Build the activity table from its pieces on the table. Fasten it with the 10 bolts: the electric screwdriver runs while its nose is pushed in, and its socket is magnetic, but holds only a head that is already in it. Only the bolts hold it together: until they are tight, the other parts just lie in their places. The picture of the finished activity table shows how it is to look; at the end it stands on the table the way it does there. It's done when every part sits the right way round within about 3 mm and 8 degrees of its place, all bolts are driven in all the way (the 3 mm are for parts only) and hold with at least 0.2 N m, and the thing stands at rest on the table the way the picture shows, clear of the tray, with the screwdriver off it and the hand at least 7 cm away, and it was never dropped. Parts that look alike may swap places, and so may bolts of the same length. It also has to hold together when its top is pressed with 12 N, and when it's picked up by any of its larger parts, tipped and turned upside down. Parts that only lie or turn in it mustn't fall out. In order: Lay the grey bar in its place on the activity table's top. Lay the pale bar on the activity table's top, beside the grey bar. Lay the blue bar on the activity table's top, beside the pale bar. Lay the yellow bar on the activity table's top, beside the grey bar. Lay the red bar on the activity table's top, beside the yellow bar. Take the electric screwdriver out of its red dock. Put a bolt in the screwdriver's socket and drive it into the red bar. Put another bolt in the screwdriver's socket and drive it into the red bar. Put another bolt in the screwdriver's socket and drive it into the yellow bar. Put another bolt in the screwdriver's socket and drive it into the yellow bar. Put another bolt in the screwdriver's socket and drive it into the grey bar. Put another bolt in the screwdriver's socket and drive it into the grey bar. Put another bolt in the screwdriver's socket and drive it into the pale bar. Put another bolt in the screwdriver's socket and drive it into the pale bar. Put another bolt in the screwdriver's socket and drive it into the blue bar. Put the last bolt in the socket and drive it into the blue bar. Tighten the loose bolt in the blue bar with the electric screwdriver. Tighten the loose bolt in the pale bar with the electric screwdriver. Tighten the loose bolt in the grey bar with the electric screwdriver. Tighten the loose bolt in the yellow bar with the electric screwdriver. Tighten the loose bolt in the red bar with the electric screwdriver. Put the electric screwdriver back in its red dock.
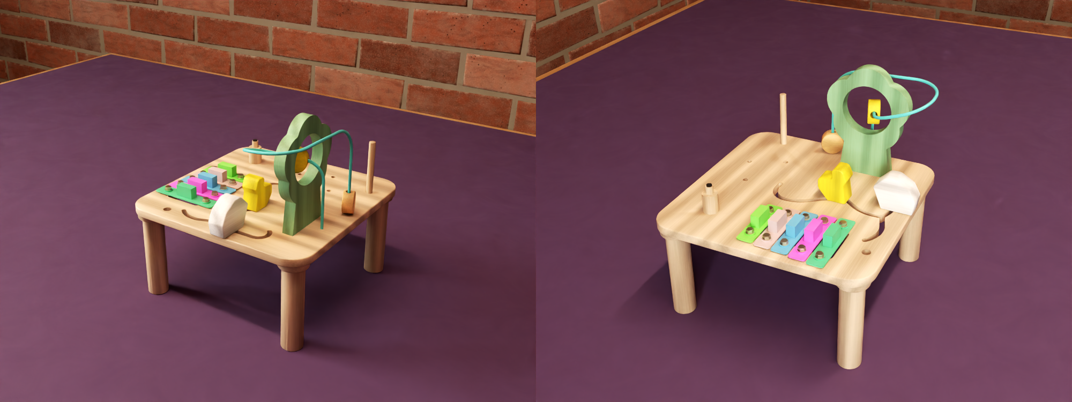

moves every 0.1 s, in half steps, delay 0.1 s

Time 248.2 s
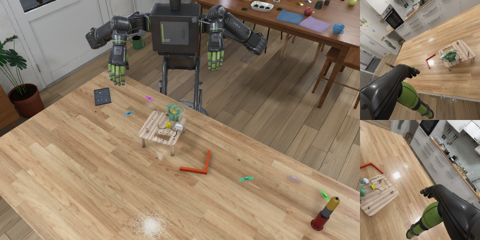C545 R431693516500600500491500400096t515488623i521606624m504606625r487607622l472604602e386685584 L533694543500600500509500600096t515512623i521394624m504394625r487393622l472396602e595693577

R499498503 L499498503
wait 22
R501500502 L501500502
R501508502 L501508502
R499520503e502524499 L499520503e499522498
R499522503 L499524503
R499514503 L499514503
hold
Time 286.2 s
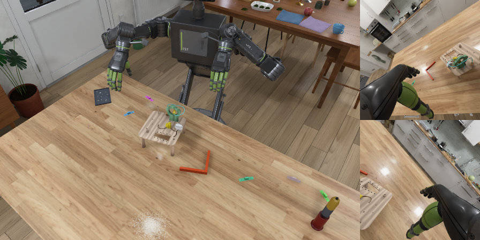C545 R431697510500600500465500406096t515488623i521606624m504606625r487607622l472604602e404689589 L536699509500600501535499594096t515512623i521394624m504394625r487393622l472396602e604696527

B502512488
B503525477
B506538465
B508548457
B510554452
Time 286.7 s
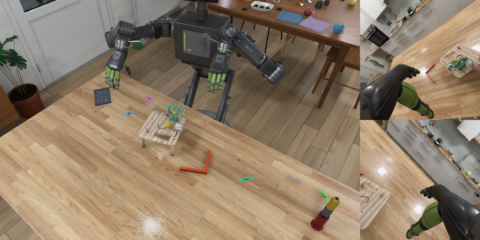C545 R430697513501600500458500409096t515488623i521606624m504606625r487607622l472604602e412689592 L535698504501600500542500591096t515512623i521394624m504394625r487393622l472396602e607697515

B510555450
B510552452
B508544458
B506534468
B504522480
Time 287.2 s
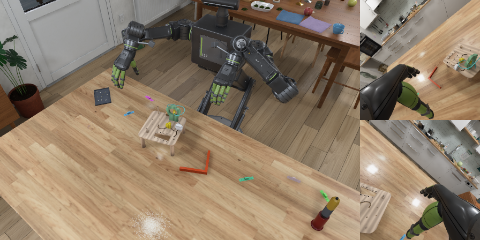C545 R436697513500600500443500418096t515488623i521606624m504606625r487607622l472604602e430689596 L539699486500600501557499582096t515512623i521394624m504394625r487393622l472396602e609697487

hold
hold
hold
hold
hold
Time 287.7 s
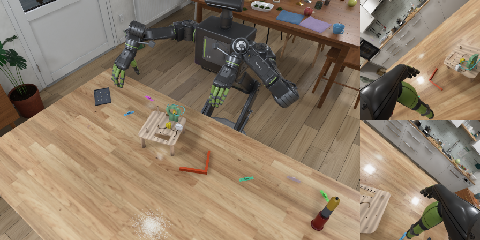C545 R436697515500600500440500420096t515488623i521606624m504606625r487607622l472604602e434689597 L537698484501600500560500580096t515512623i521394624m504394625r487393622l472396602e608696481

hold
hold
hold
hold
hold
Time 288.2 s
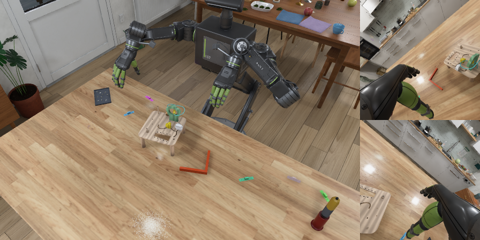C545 R437697514500600500440500420096t515488623i521606624m504606625r487607622l472604602e434689596 L538699483500600500560500580096t515512623i521394624m504394625r487393622l472396602e609697481

hold
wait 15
Ri499500500m500490500r500497501
Ri497500500m500466493r500476499l501488505
Ri495500500m501445471r501442481l505457504
Ri495500500m502452457r502440455l507438480
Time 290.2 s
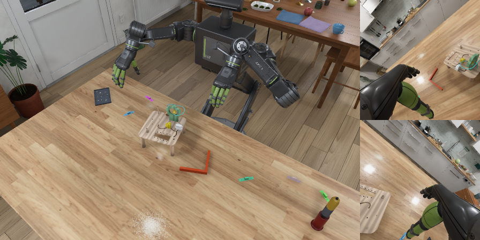C545 R437697514500600500440500420096t515488623i520606624m504592624r487599623l472602604e434689596 L538699484500600500560500580096t515512623i521394624m504394625r487393622l472396602e609697481

Rm502474462r502463451l505451456
Rm501492480l503479458
Rm500498493r501499489
Rm500500495l500501492
Rm500500496r501500498
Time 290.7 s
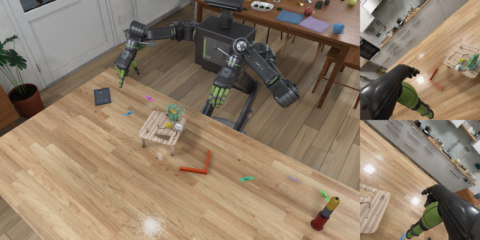C545 R437697514500600500440500420072t515488623i515605624m506543578r490540571l479539564e434689596 L538699484500600500560500580096t515512623i521394624m504394625r487393622l472396602e609697481

Rr500501496l500500497
Rr500501496
hold
hold
hold
hold
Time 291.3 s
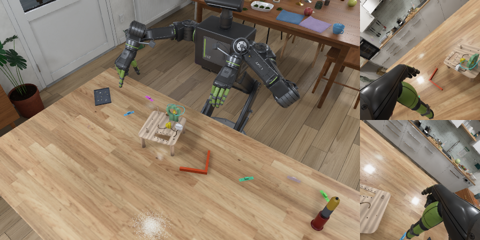C545 R437697514500600500440500420072t515488623i515605624m506543574r490540566l479539559e434689596 L538699484500600500560500580096t515512623i521394624m504394625r487393622l472396602e609697481

R498508505500502500500t500510501i500484501
R494526514500504500500t500512501i500483498
R488550524500508500500t500513501i500485495
R481570534500510500500t500510497i501487483
R476582541500512500500t500511490i501489485
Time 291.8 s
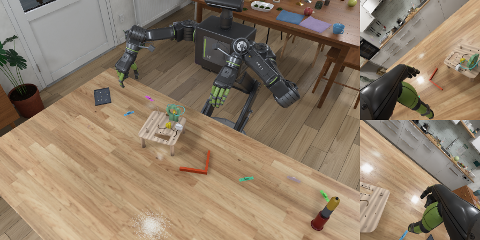C545 R435705517500600500437500423049t515501624i515586621m506543574r490540566l479539559e433692600 L538699484500600500560500580096t515512623i521394624m504394625r487393622l472396602e609697481

R475590544500514500500t500513483i501490490
R475594544500514500500t500509486i501490498
R480594544500514500500t501511491i501488500
R481594543500514500500t501510497i501488500
R482592545500514500500t502510499i501495500
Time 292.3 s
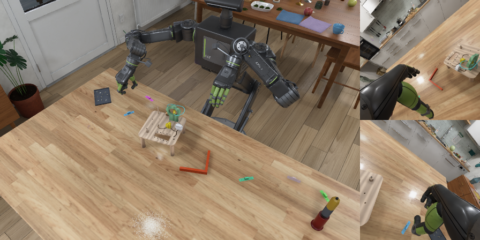C545 R429728527500600500428500431024t516517608i517569608m506543574r490540566l479539559e429704615 L538699484500600500560500580096t515512623i521394624m504394625r487393622l472396602e609697481

R480590546500514500500t501509500i501495500
R476588546500514500500
R472590546500514500500t500507500i500497500
R468590543500514500500t500499499i501495498m500500499r500500499
R469588540500514500500t501506496i502489495m500500497r500500497l500501498
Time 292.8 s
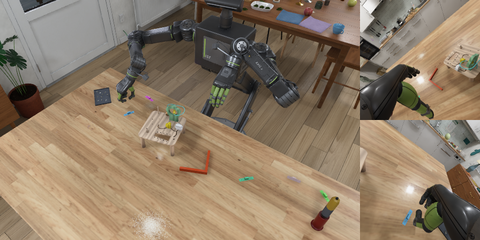C545 R421755540500600500419500442005t517532607i518560608m506543574r490540566l479539559e430713630 L538699484500600500560500580096t515512623i521394624m504394625r487393622l472396602e609697481

R471586535500514500500t502513493i503485491m500500497l501500497
R477574525498512501500t502515493i502487492m500500497r500500497l501501497
R488558515500508500500t499497503i498509505m500500502r500500502l500500502
R497536508500506500500t499496503m500500502r500500502l500500502
Ri498509504m500500502
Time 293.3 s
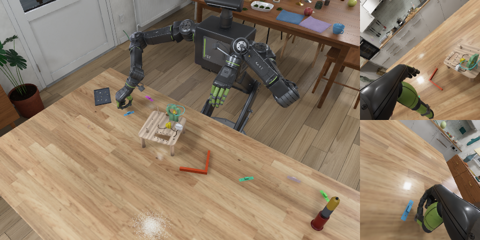C545 R415776547501600500413501450000t518537604i520553605m506543572r490540564l479539558e432718636 L538699484500600500560500580096t515512623i521394624m504394625r487393622l472396602e609697481

Rt500498501m500500502r500500501l500500501
hold
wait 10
R503500501t499494501i499506500
R511504495t499492502i499508500
R519510488501498502500
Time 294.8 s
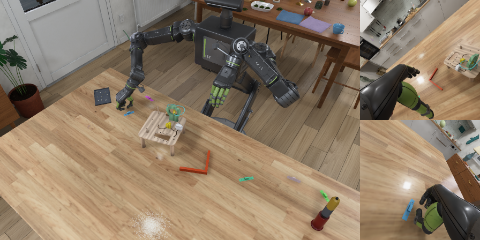C545 R416777547500600500413500451007t517531606i518563608m506543575r490540566l478539559e433719636 L538699484500600500560500580096t515512623i521394624m504394625r487393622l472396602e609697481

R521512487t500497500
R518514491t500499499
R511516495
R505516497
R503510501
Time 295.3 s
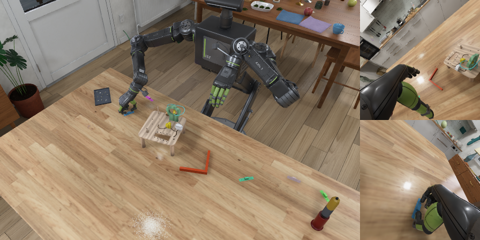C545 R419781545500600501413500450014t517527607i517568608m506543575r490540566l478539559e433722633 L538699484500600500560500580096t515512623i521394624m504394625r487393622l472396602e609697481

hold
hold
R502496499500498500500t501505500i501495500
hold
R501498502t500504500i500495500
Rt500502500i500495500
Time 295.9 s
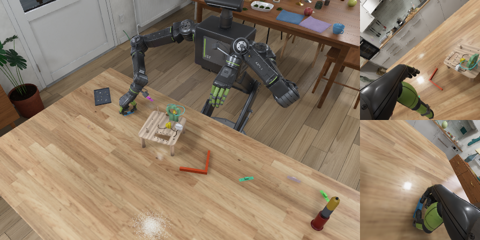C545 R420782544500600501414500450009t518530607i518564608m506543575r490540566l478539559e433722633 L538699484500600500560500580096t515512623i521394624m504394625r487393622l472396602e609697481

R501498502i501495500
Rt500497499i500499499
Rt500500499i500498498m500500498r500500499l500500499
Rt500503498i500497497m500500497r500500497l501500497
Rm500500497
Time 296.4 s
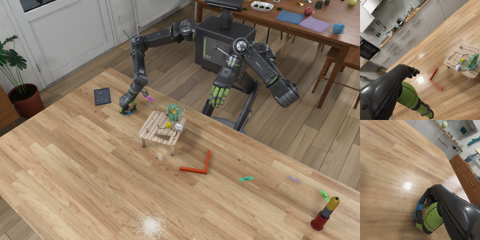C545 R420782545500600501414500450008t518529606i518561608m506543574r490540566l478539559e433722633 L538699484500600500560500580096t515512623i521394624m504394625r487393622l472396602e609697481

Rt501504499i501496499m500500497r500500497l501501497
Rt500503499i501495499m500500497r500500497l501500498
Rm500500497l500500498
Rt500504498m500500497r500500497l500500498
Rm500500497l500500498
